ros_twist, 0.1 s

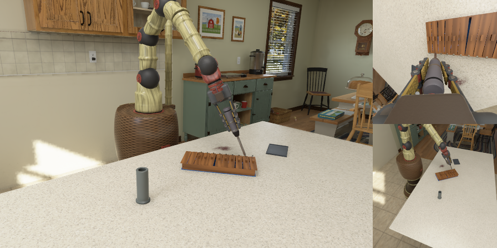R 626 49 170, 33 29 -90, -70 -57 -43, 32. Base. Camera 1313 -823 474, -72 63 -27, 66 76 2

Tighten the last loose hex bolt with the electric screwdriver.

twist: {linear: {x: 0.057, y: 0.045, z: 0.044}, angular: {x: -0.22, y: 0.33, z: 0.00}}
gripper: {position: 0.000}
cmd_vel: {linear: {x: 0.000, y: 0.000}, angular: {z: 0.00}}
